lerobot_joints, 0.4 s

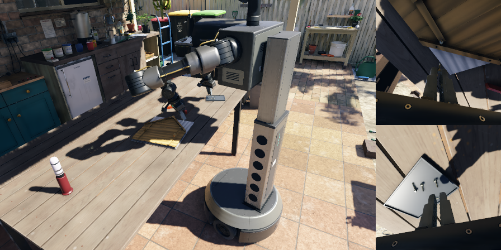R joints 83 20 -122 94 -73 -14 -104, 477 -264 44, 1 -30 -95, 100 2 0, 7. L joints 69 53 -97 125 -61 -9 41, 333 230 94, -15 -34 -93, 91 -42 0, 6. Torso joints 786. Base. Camera -474 1141 767, 56 -65 -51, -78 -63 -4
{"right_j1.pos": 82.8, "right_j2.pos": 19.8, "right_j3.pos": -122.3, "right_j4.pos": 94.4, "right_j5.pos": -72.9, "right_j6.pos": -14.1, "right_j7.pos": -104.1, "right_grip.pos": 7, "left_j1.pos": 68.8, "left_j2.pos": 52.6, "left_j3.pos": -97.4, "left_j4.pos": 125.3, "left_j5.pos": -61.2, "left_j6.pos": -8.7, "left_j7.pos": 41.3, "left_grip.pos": 5, "t1.pos": 786.4, "forward.pos": 0.0, "left.pos": 0.0, "turn_left.pos": 0.0}

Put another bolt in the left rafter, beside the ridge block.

{"right_j1.pos": 81.9, "right_j2.pos": 19.3, "right_j3.pos": -122.7, "right_j4.pos": 93.2, "right_j5.pos": -72.3, "right_j6.pos": -14.9, "right_j7.pos": -104.5, "right_grip.pos": 8, "left_j1.pos": 65.2, "left_j2.pos": 54.7, "left_j3.pos": -98.4, "left_j4.pos": 123.2, "left_j5.pos": -59.0, "left_j6.pos": -11.2, "left_j7.pos": 35.8, "left_grip.pos": 0, "t1.pos": 786.5, "forward.pos": 0.0, "left.pos": 0.0, "turn_left.pos": 0.0}
